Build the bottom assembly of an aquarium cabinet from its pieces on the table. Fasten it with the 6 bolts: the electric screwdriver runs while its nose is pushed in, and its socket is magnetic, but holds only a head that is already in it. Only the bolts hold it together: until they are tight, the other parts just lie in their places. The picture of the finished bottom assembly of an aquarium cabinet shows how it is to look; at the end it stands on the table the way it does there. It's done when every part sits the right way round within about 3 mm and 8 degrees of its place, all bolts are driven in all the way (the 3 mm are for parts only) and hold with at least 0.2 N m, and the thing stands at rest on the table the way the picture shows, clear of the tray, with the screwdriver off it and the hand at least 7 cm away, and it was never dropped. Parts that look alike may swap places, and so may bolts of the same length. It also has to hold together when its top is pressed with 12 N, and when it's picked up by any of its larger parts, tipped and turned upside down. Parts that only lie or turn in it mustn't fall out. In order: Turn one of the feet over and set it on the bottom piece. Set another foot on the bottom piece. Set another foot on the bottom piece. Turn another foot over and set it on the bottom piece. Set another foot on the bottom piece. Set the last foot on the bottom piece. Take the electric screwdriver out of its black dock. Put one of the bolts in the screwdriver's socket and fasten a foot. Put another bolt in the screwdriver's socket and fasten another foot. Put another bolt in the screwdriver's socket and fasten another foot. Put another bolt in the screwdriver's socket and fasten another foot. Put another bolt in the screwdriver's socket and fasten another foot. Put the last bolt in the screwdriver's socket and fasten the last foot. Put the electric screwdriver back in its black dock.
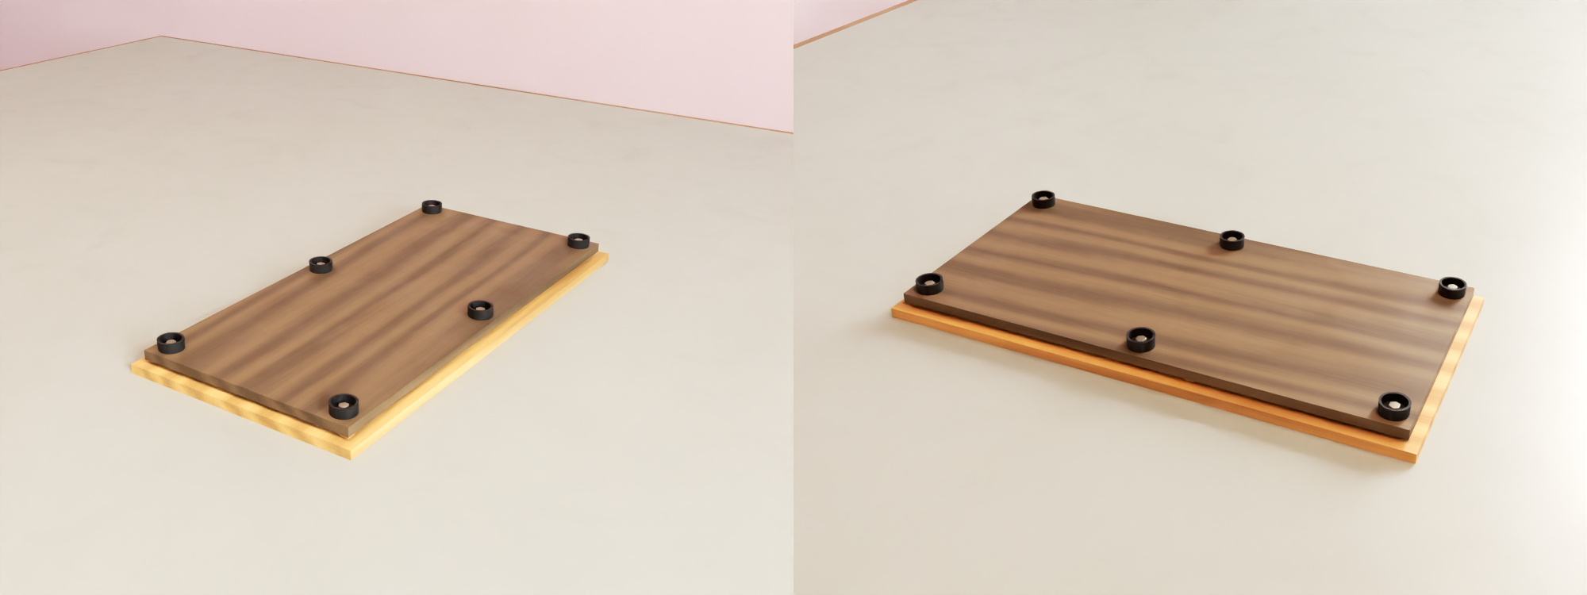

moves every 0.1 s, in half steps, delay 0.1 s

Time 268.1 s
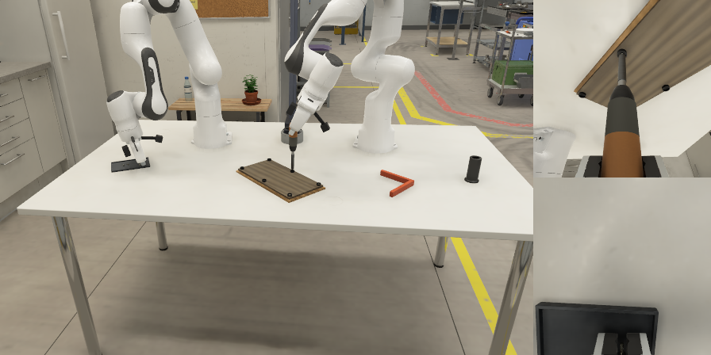C525 R371669649519598508537500407007e393519687 L518628618453588510478500402030e597507677

R500504500
L500500500
R500502500
L500502500
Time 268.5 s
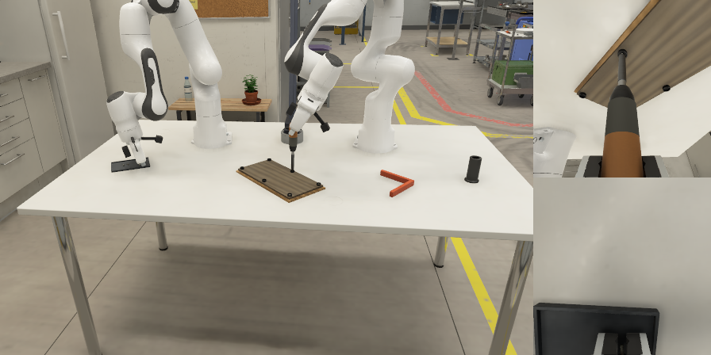C525 R371670649519598508537500407007e392519687 L518628618453588510478500402030e597507677

hold
L500502500
R500502500
hold
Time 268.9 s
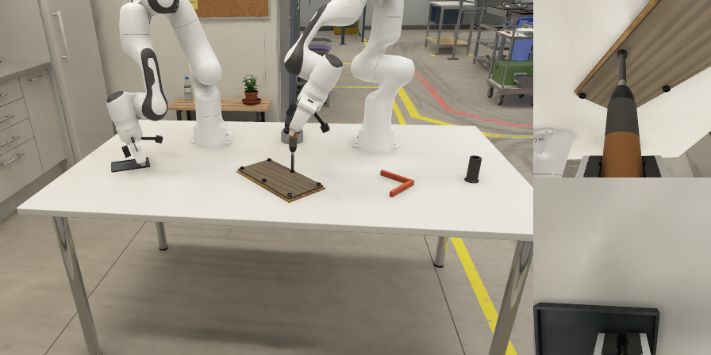C525 R371670649519598508537500407007e392519687 L518629618453588510478500402030e597507676

hold
L500500500
hold
hold
hold
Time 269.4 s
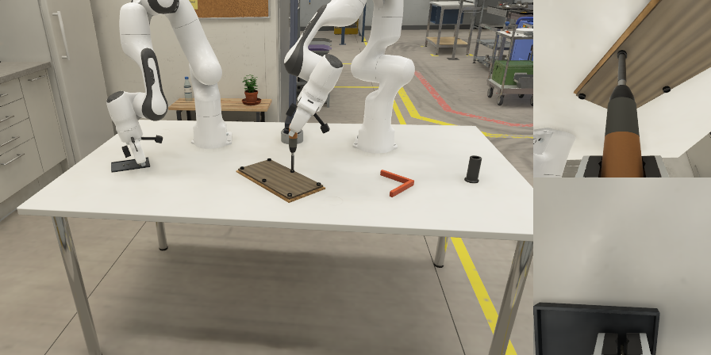C525 R371670649519598508537500407007e392519687 L518629618453588510478500402030e597507676

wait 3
R500502500500500500503
R500502500500500500503
R500502500500500500491
L500500502
L500502502
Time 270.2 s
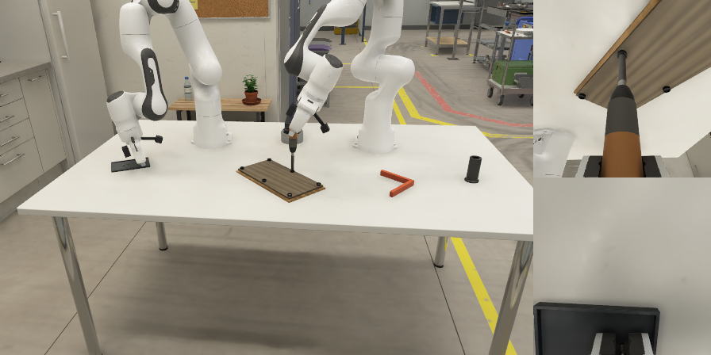C525 R371670649519598508537500407007e392519687 L518629618453588510478500402030e597507676

L498502502
hold
L498500498
L499500496
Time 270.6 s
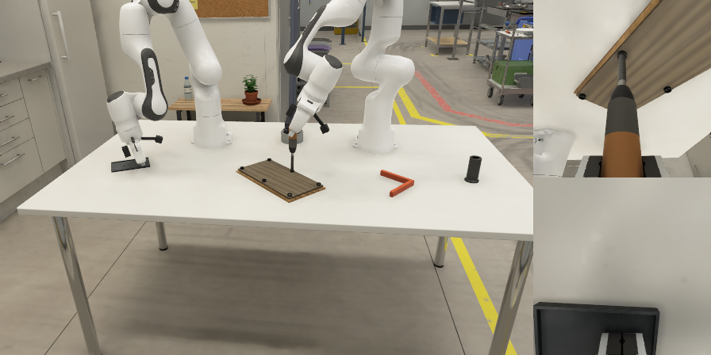C525 R371670649519598508537500407002e392519687 L518630619453588510478500402030e596507676

L501500496
L504500497
L504500499
L505500503
